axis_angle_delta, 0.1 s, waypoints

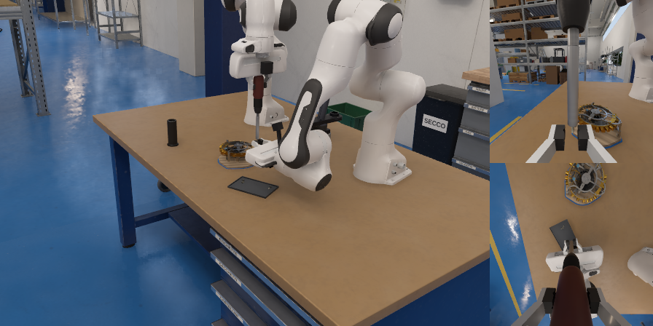R 458 177 346, 0 0 -100, -100 0 0, 35. L 457 189 151, 17 -97 17, -98 -18 0, 14. Camera 1313 1358 713, -52 -76 -40, -83 56 2

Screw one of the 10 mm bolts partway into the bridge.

right position: 0.0 0.0 1.1; rotation: 0.09 -0.06 0.99 0.7; gripper: 2.5
left position: 0.0 0.0 -0.1; rotation: 0.55 -0.83 0.00 0.4
